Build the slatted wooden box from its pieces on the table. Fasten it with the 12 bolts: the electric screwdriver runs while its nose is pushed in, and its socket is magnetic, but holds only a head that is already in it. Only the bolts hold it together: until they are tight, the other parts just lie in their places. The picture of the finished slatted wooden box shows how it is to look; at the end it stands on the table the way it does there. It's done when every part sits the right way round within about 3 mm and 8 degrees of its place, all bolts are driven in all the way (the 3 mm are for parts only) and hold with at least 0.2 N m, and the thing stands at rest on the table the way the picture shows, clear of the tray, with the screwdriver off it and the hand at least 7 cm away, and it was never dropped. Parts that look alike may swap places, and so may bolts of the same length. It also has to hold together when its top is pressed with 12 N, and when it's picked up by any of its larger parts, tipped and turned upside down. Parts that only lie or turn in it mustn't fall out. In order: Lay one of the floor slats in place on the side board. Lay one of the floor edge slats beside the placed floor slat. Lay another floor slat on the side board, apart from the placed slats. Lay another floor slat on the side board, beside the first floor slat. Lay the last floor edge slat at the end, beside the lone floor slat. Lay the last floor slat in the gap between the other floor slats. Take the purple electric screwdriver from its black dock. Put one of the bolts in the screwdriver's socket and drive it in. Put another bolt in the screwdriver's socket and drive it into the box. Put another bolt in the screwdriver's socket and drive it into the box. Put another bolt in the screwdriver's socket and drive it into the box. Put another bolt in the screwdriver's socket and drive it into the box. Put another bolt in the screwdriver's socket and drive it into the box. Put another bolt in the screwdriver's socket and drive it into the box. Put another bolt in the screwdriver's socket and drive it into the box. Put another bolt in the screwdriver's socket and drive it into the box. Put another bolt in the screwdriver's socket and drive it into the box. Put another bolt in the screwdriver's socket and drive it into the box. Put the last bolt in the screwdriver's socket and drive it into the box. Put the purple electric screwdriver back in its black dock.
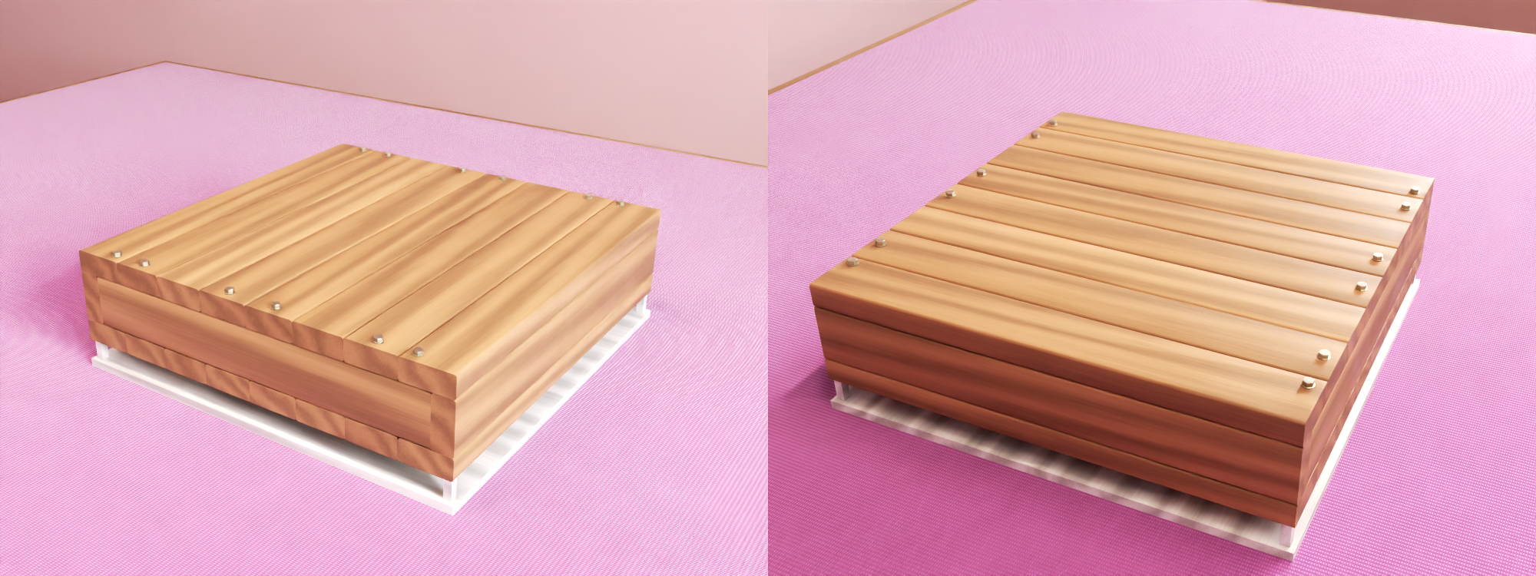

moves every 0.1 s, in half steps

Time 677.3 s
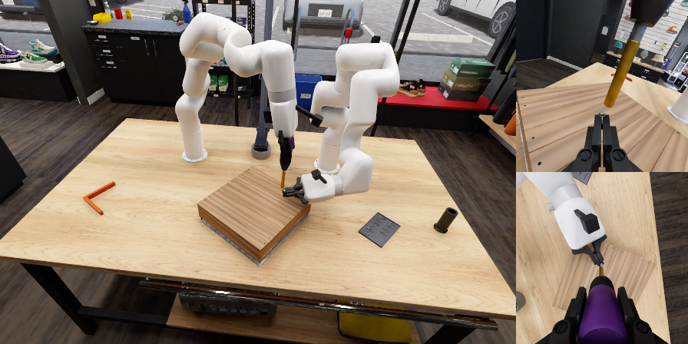C539 R525615421518598492466499406036e456569514 L528662423401509487485471595002e585565486

R516504496500534500500
R506502497498534500500
R497498494498536498500
R498502498500536500500
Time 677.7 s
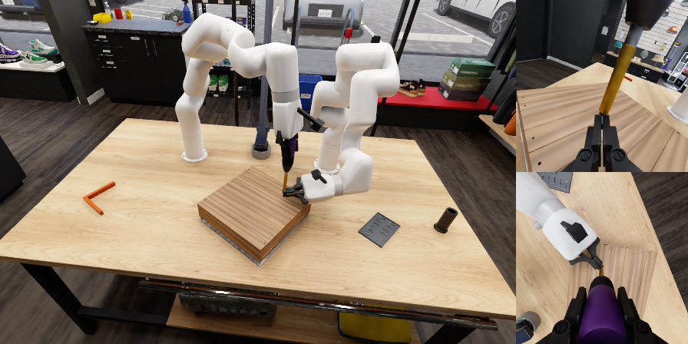C539 R527616421516598488443499418036e458569516 L528662423401509488485471595002e585565486

R500502500500536500500e511504511
R500500498498534500500
R500502500500524500500
R498502502
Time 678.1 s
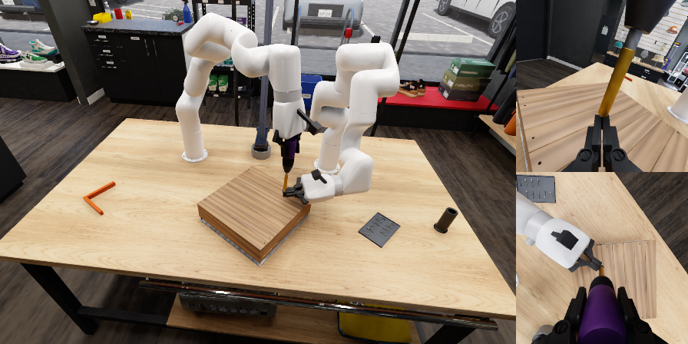C539 R527617421513598485428499431036e459570518 L528662423401509488485471594002e585565485

R498502500 L500498500
R500502498
R502502496
L500498498498500500500
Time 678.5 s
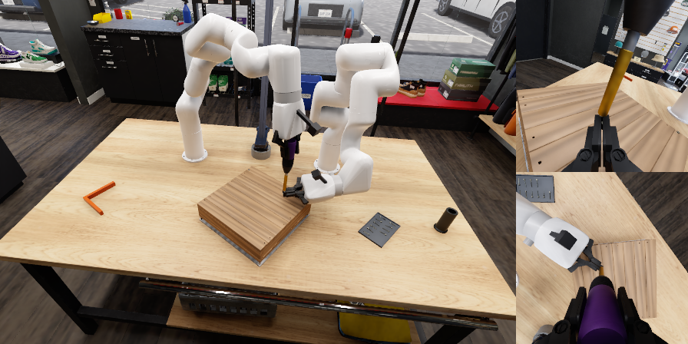C539 R527617420513598485428499431036e460570517 L528662423401509487485471594002e585565486

R502500498 L500498498486500499500
R500500498 L499498494472500497500
L499498494463500496500
L499498494461500496500
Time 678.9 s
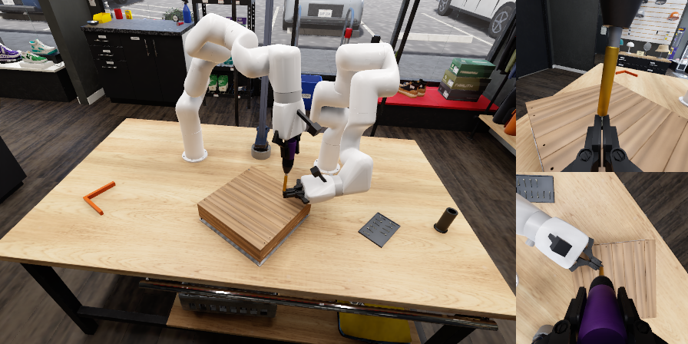C539 R526617420512598485428499431036e460570517 L528662421401509486485490598002e585565485

L500498496474500497500
hold
L500498500
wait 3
L500498500498500500500
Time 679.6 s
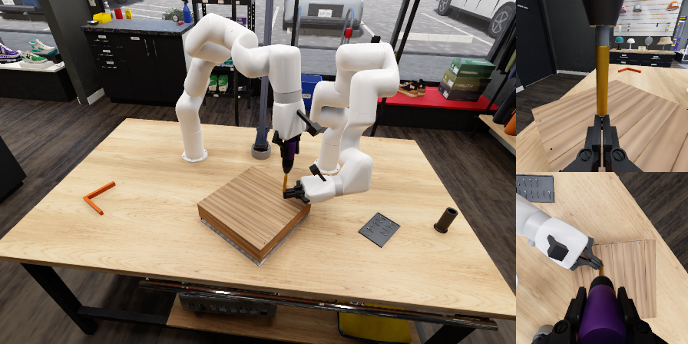C539 R526617420513598485428499431036e460570517 L528662421402509485485499599002e585565486

hold
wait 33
R500500500
R500498502
R500498502498506500500
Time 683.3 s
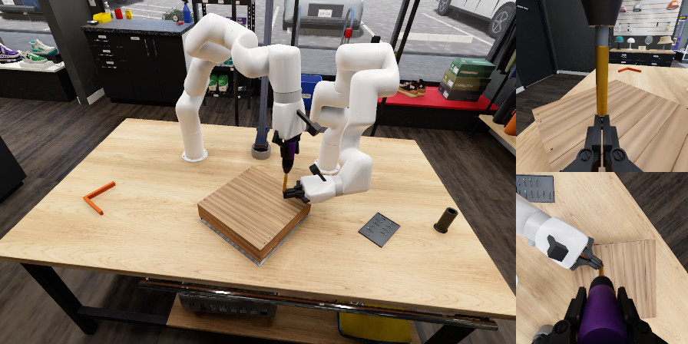C539 R526617420513598485428499431036e460570517 L528662421402509485485500599002e585565486

R500498500500522500500
R498498498500534500500
R498500500500540500500
R500500500500540500500
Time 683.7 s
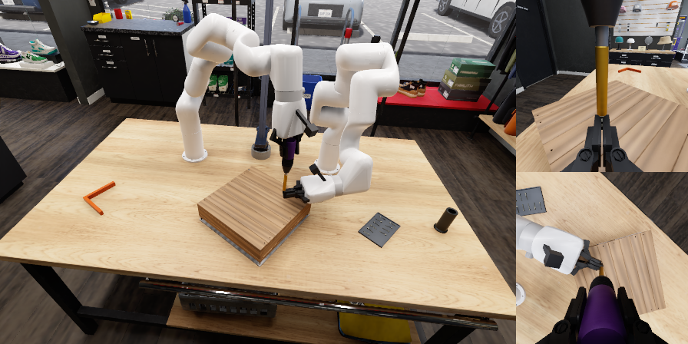C539 R526617420509598482415499447036e461571518 L528662421402509485485500599002e585565486

R500500498500540500500
R498498498500534500500
hold
L500500500
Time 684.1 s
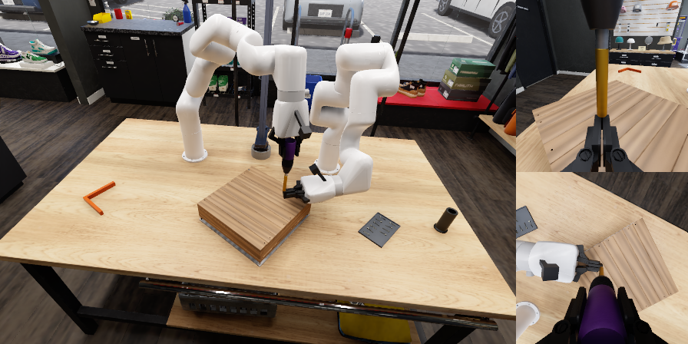C539 R526617420505598481405499468036e463572519 L528662421402509485485500599002e585565486

hold
hold
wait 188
L500500500500500500514
L500500500500500500510
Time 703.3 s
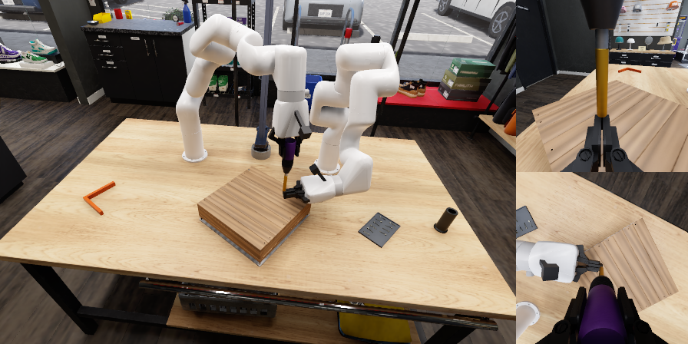C539 R526617420505598481405499467036e463572519 L528662421402509485485500599003e585565486

hold
R500496500500502500500
hold
R500498500
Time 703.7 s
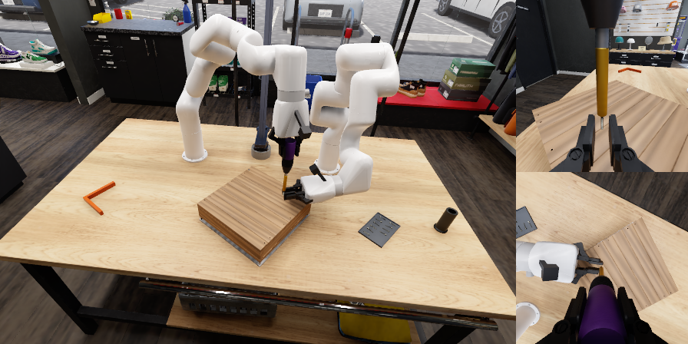C539 R526617420505598481405499468036e463572519 L528662421402509485485500599016e585565486

hold
L504502502
L512502503500500500493
L526504503504500498500
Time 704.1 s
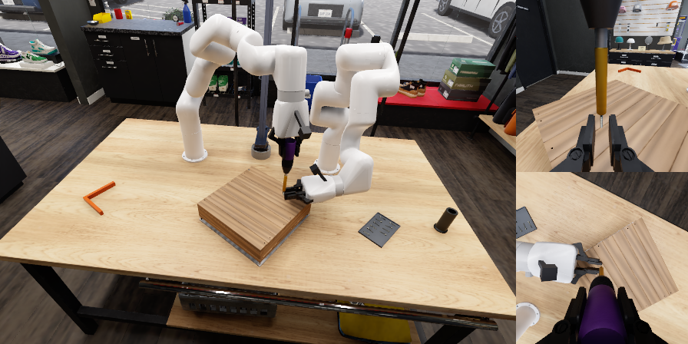C539 R526617420505598481405499468036e463572519 L529662421402509485485500599016e585565486

L538502502510498495500
R493498509500496500500e495494513 L554506500521496490500
R484498522500492500500 L568512499532494483500
R472502539500486500500 L580520496548492475500
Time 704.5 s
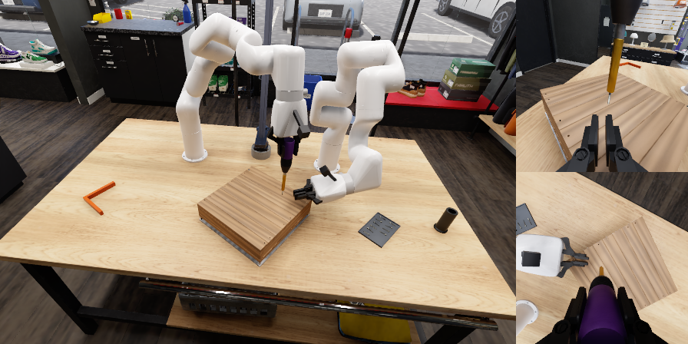C539 R525618422506598481406499466036e462571521 L540664422403518484481487597008e588564489

R459506555500480500500 L580526494559488470500
R455510565500478500500 L574526492559484472500
R453514567502476500500 L565522491554484474500
R455522567504476502500e315486419 L561520492548484475500
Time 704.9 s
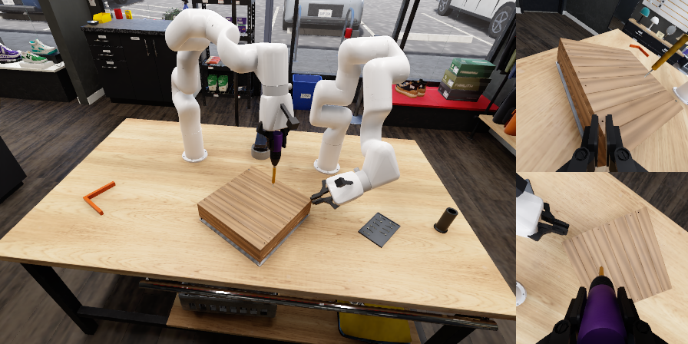C539 R516619434509598481412498452036e436561522 L555669421410542487467455583008e590562495

R446524576504478500500 L571520489551478471500
R443512590502480498500 L581526489557470468500
R433504591500486500500 L587526485559464466500
R431506590500492502500e387536500 L589526485559462464500
